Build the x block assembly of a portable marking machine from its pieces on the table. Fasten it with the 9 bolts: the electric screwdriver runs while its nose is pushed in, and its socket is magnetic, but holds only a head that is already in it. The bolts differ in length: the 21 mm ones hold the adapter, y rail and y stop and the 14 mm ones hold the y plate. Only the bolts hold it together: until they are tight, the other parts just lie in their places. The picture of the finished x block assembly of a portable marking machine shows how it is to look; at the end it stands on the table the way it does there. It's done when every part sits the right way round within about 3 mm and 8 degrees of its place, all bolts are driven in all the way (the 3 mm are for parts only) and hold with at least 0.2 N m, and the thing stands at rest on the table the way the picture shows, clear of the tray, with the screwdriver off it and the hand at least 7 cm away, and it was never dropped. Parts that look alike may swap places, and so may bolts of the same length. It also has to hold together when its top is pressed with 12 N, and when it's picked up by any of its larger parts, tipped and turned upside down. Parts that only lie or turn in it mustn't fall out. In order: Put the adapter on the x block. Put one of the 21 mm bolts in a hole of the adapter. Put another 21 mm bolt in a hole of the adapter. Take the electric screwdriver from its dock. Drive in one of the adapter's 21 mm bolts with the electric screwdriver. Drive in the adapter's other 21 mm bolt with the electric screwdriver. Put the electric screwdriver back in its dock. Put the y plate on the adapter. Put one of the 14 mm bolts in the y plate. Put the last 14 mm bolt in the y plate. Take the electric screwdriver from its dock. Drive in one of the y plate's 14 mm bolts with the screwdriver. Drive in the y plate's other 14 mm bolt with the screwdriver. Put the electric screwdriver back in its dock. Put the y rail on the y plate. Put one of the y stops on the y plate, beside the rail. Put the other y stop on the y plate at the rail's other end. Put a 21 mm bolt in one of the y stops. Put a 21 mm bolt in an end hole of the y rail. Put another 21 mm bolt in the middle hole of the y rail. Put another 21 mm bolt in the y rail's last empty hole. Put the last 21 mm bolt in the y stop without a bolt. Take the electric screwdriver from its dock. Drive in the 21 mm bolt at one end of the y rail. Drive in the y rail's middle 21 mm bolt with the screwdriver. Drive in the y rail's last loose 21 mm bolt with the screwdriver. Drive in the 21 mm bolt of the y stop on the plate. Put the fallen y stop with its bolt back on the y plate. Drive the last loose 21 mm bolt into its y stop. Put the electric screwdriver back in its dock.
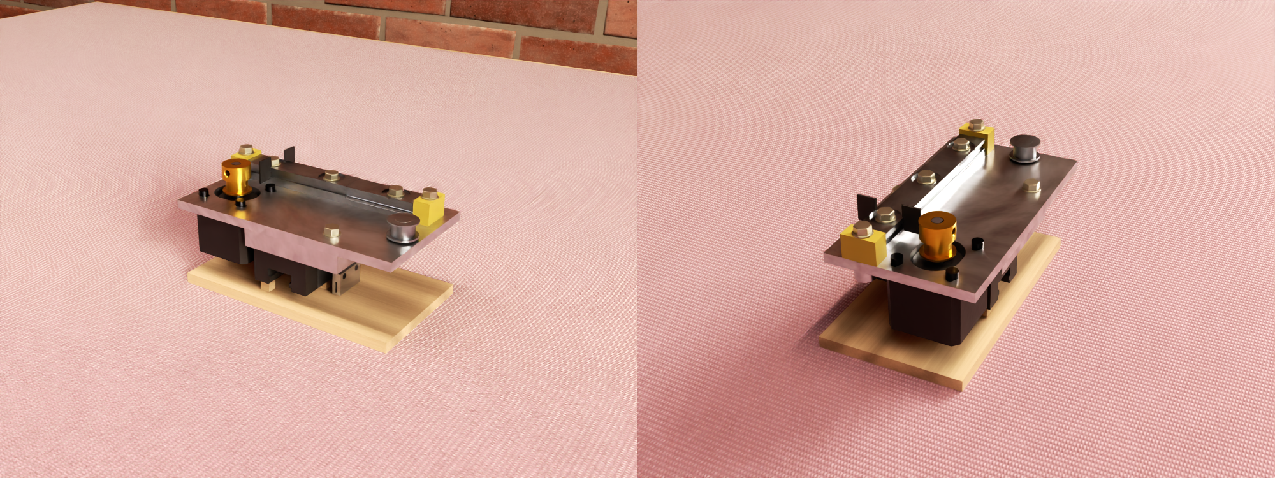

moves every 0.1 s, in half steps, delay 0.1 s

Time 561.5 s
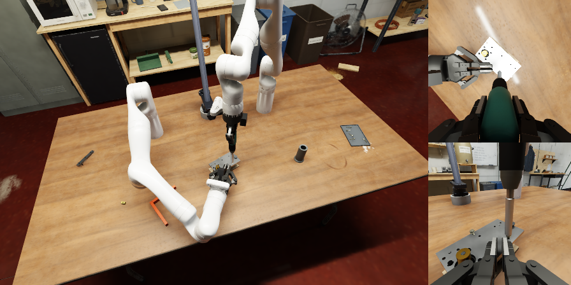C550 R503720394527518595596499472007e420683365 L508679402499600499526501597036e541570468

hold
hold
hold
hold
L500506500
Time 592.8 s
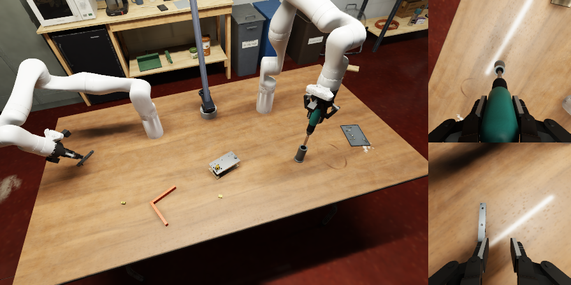C550 R322713413517590541592500462032e305629458 L592667414500600499430501571036e561563483

R462534515
R480528512
R495520507
R501516504
hold
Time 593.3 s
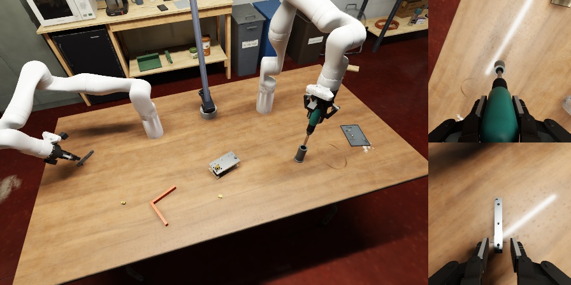C550 R315720416517590541592500462032e303633461 L592667414500600499430501571036e561563483

hold
hold
hold
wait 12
L500500498
L500506498
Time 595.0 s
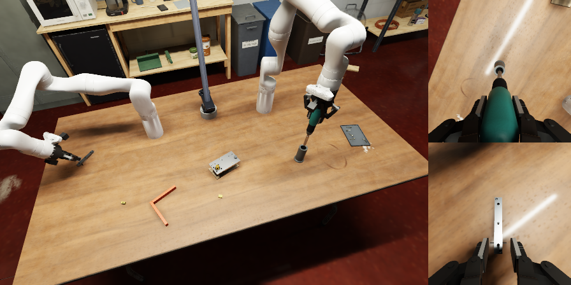C550 R315720416517590541592500462032e303633461 L592667414500600499430501571036e561563483

L500512498
L500518500
L500524502
L501530504
L499532504
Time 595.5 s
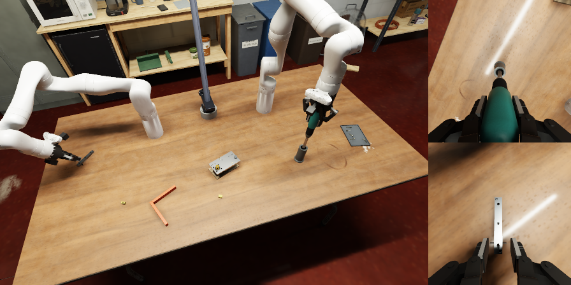C550 R315720416517590541592500462032e303633461 L592672413500600499430501571036e561563481

L498534502
L500536500
L502536500
L502534500
L502532500
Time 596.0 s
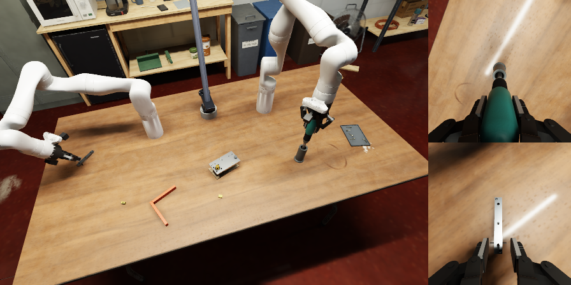C550 R315720416517590541592500462032e303633461 L592682414500600499430501571036e561564477

L502530498
L500530500
L498526500
L498518500
L498508500
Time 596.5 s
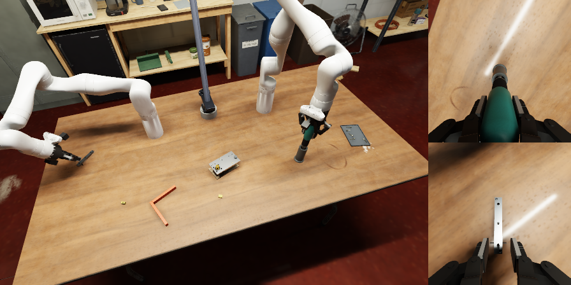C550 R315720416517590541592500462032e303633461 L592690414500600499430501571036e561566472

L500502500
hold
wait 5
L500500498
L500502498
L500504500
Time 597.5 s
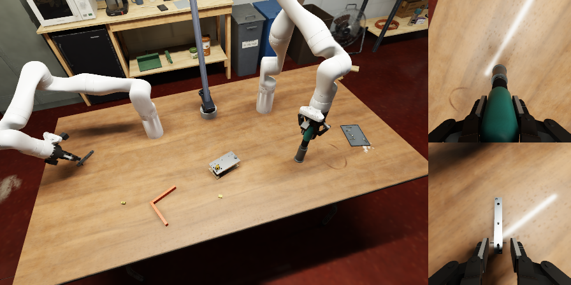C550 R315720416517590541592500462032e303633461 L592691414500600499430501571036e561566472

L500504500
L500506498
L500504498
L500504498
hold
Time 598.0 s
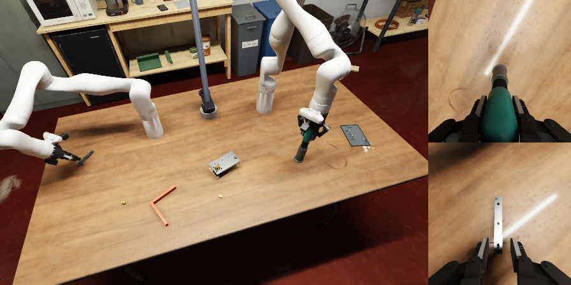C550 R315720416517590541592500462032e303633461 L592693413500600499430501571036e561567470

L500498500500500500500
hold
L500498500498500500500
hold
L500498498
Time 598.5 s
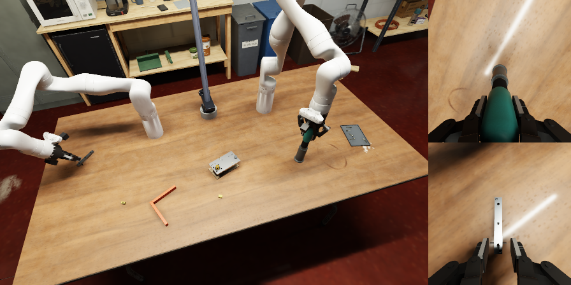C550 R315720416517590541592500462032e303633461 L592693414500600499430501571036e561567470

hold
hold
L500500498498500500526
hold
hold
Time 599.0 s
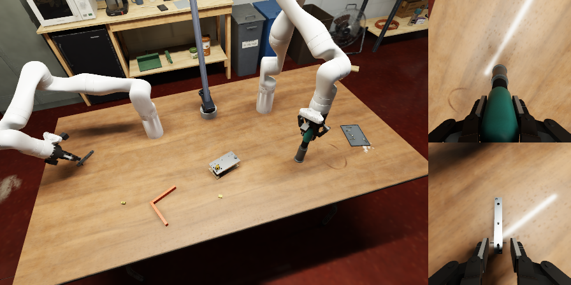C550 R315720416517590541592500462032e303633461 L592693413500600499430501571039e561567470

hold
hold
hold
hold
L498496500
L498488502
